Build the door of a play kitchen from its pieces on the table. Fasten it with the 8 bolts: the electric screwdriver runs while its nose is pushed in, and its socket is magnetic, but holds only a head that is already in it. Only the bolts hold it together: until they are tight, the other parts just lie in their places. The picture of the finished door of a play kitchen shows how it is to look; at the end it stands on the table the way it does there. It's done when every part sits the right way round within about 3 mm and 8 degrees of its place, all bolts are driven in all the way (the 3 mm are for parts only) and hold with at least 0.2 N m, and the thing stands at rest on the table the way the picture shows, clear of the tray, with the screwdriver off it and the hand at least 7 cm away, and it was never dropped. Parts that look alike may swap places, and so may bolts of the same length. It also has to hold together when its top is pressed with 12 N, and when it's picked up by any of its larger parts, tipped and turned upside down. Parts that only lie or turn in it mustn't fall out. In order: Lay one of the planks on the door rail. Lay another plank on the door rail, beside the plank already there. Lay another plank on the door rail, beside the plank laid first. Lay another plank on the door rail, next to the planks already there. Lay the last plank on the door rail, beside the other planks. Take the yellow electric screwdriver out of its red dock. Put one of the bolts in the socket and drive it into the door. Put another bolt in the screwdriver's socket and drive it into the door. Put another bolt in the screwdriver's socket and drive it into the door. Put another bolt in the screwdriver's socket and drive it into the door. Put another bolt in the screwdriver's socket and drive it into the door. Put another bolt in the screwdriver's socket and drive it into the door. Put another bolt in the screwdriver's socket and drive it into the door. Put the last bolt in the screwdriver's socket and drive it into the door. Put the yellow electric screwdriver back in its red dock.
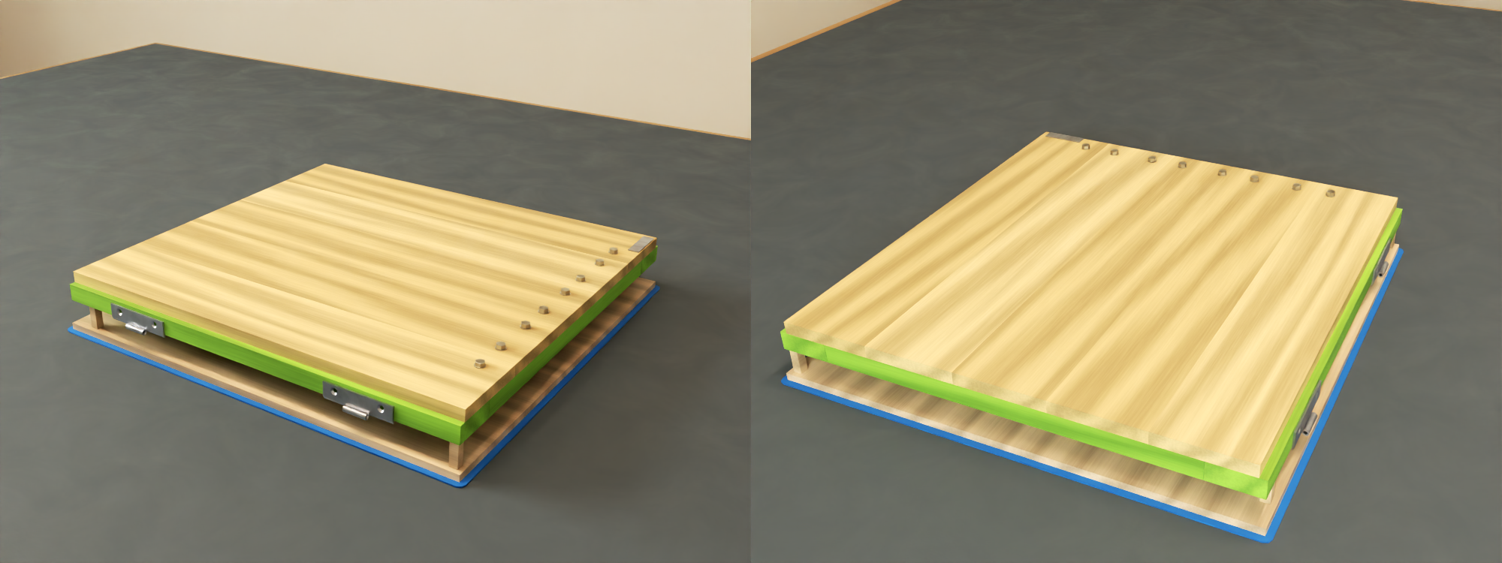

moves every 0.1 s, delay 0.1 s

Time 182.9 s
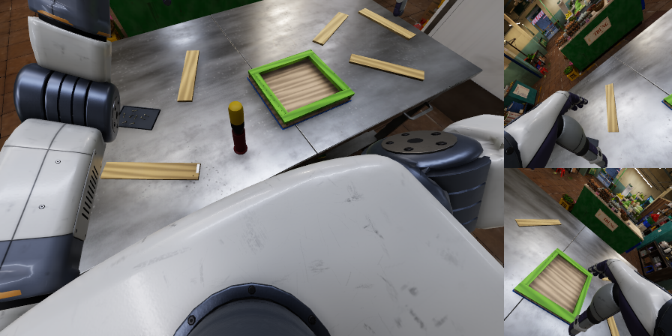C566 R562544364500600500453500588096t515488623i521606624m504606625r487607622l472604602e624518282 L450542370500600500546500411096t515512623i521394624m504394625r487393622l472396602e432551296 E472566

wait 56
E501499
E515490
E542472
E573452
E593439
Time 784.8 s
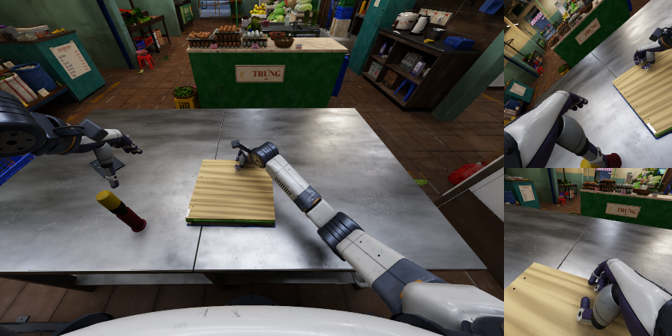C548 R481639378447585500501501600015t517526607i517567608m507544574r490540566l479539560e560617292 L416582324500600500499500400096t515512623i521394624m504394625r487393622l472396602e358553243 E500548

R500485501t498488504i498516504
R500479501t498488504i498512503
R500474501
R500474500e505489511
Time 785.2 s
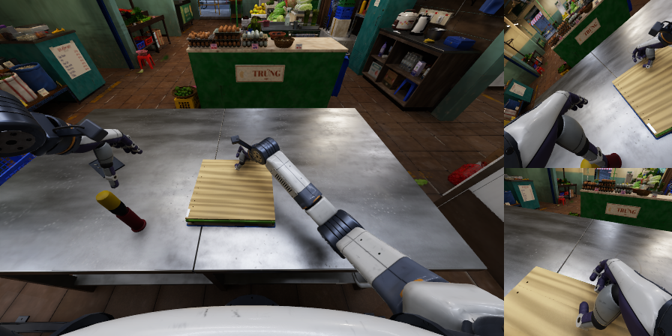C548 R481632378447585499502502600033t516514610i515581612m507544574r490540566l479539560e559614294 L416582324500600500499500400096t515512623i521394624m504394625r487393622l472396602e358553243 E500548

R500483499
R501493500
hold
hold
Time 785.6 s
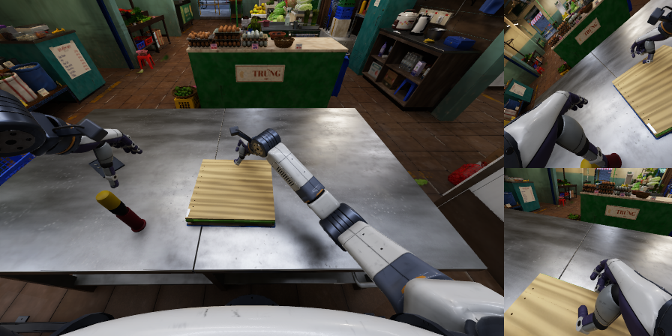C548 R481626378447585499501502600035t515513611i515582612m507544574r490540566l479539560e561612296 L416582324500600500499500400096t515512623i521394624m504394625r487393622l472396602e358553243 E500548

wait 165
Rt500499502i500502503m500500502
Rt501493509i502509510m499502518
Rt501485512i503517512m498522540
Rt499479510i507516509m499544545
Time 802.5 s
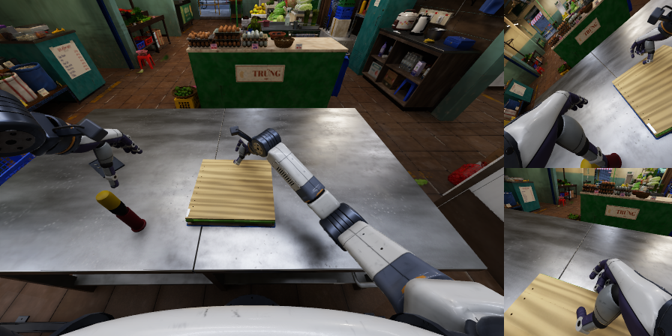C548 R481626378447585499501502600050t516505620i516593622m505547595r490540566l479539560e561612296 L416582324500600500499500400096t515512623i521394624m504394625r487393622l472396602e358553243 E500548

Rt499484504i507510503m501553531
Rt501491500m502537512
Rt500496499i503504499m501523501
hold
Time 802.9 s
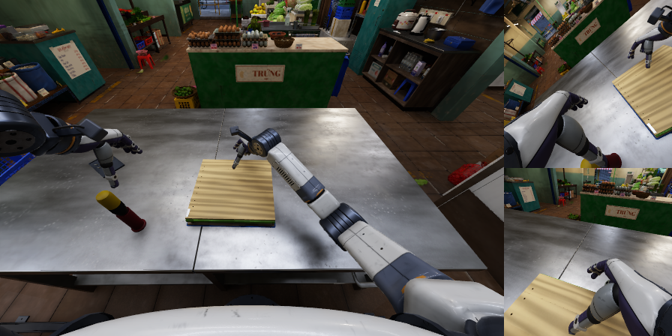C548 R481626378447585499501502600096t516489623i523603625m506599626r490540566l479539560e561612296 L416582324500600500499500400096t515512623i521394624m504394625r487393622l472396602e358553243 E500548

hold
hold
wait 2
R499495500t500509501i500487501m500490500
R499481500t500512501i500484501m500488500
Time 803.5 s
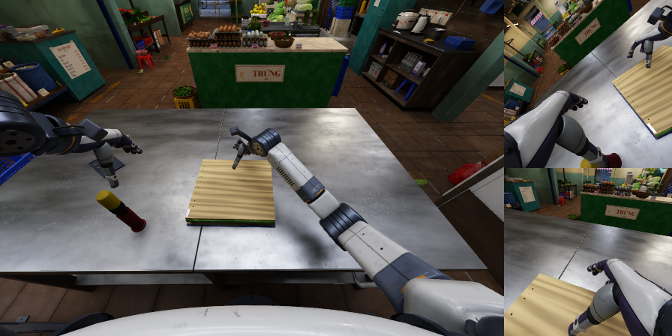C548 R481626378447585499501502600096t515490623i524602625m506604625r490540566l479539560e561612297 L416582324500600500499500400096t515512623i521394624m504394625r487393622l472396602e358553243 E500548

R499465499t500515501m500488500e503484514
R500454495500499499500t500506500i500495500m500495500e510474520
R501452487500498496500t500505500m500495500
R501457474501496491500t500504500i500497500m500498500
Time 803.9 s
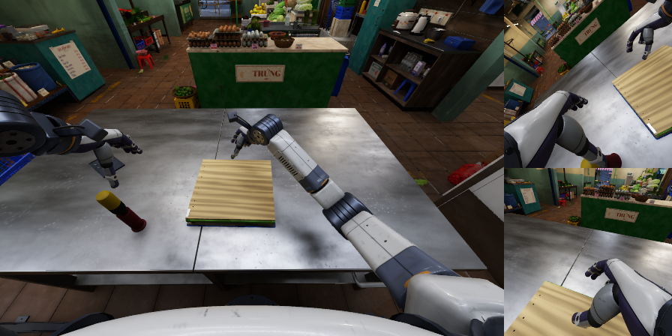C548 R481609376449586499500501600074t515502624i524589625m506593625r490540566l479539560e563604303 L417582324500600500499500400096t515512623i521394624m504394625r487393622l472396602e358553243 E500548

R500465462502494487500t500510501i499495501m500496500r500500498l500500498
R501472454502492485500t500501500i500501500m500498500r500500501l500499500e509480512
R501478451502491484500t500498500i500502500r500500501e516469517
R502481450502491483500l500500501e515461519
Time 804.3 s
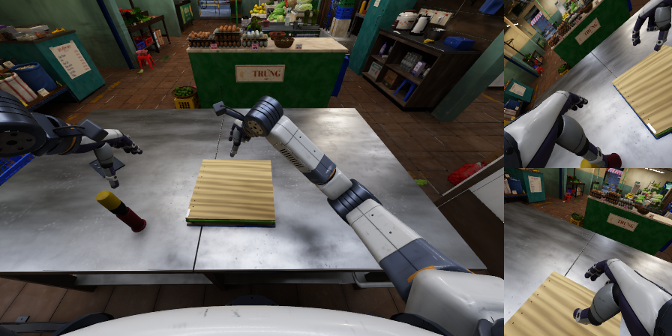C548 R482596358467594498490499600067t515506625i524588626m506589625r490540566l479539559e567595308 L416582324500600500499500400096t515512623i521394624m504394625r487393622l472396602e358553243 E500548

R501482449502492483500e510456519
R501483450501492483500e503455517
R501484453501492484500e499453515
R502487460501493486500e499453513
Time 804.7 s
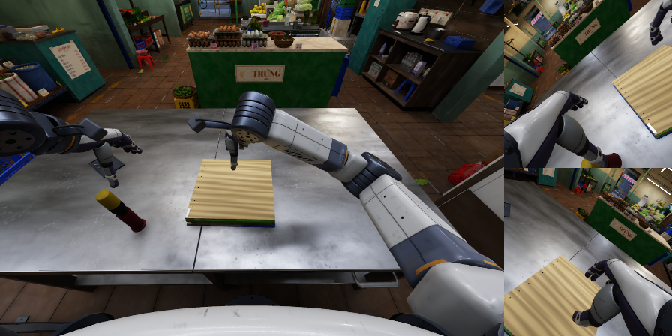C548 R484590340488599499481499598069t515505625i524589625m506589625r490540566l479539560e570581314 L416582324500600500499500400096t515512623i521394624m504394625r487393622l472396602e358553243 E500548

R502492471500495490500e500461509
R501497486499497495500
hold
R500500500
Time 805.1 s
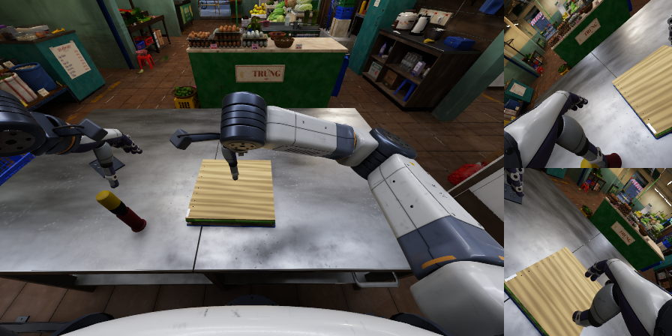C548 R485587330500600500475500597069t515505625i524589625m506589625r490540566l479539560e569567318 L417582324500600500499500400096t515512623i521394624m504394625r487393622l472396602e358553243 E500548

R500500500500500500500
R500500500
hold
hold
hold
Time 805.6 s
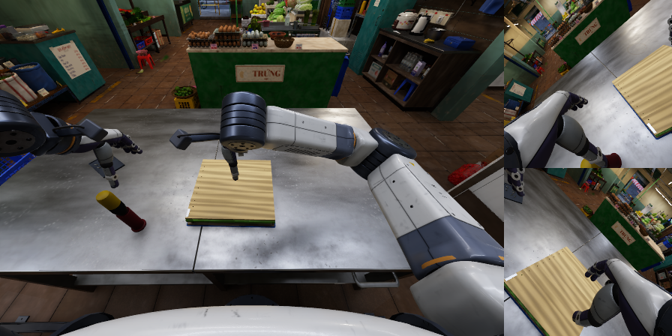C548 R485587330500600500475500597069t515505625i524589625m506589625r490540566l479539560e569567318 L417582324500600500499500400096t515512623i521394624m504394625r487393622l472396602e358553243 E500548

B500502503
B500508513
B500518528
B500528544
B501536557
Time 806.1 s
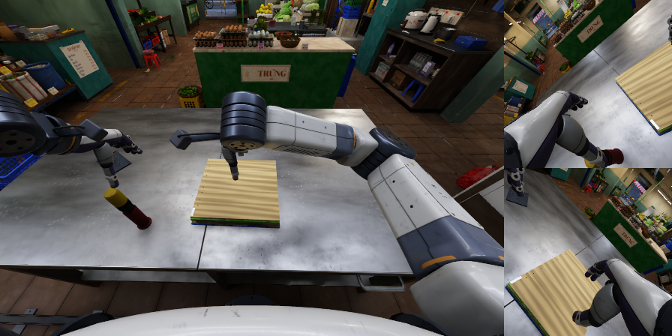C548 R484587330499600500475500597069t515505625i524589625m506589625r490540566l479539560e564567319 L416582324499600500499500400096t515512623i521394624m504394625r487393622l472396602e354553240 E500548

B503541565
B505544570
B508544571
B510542567
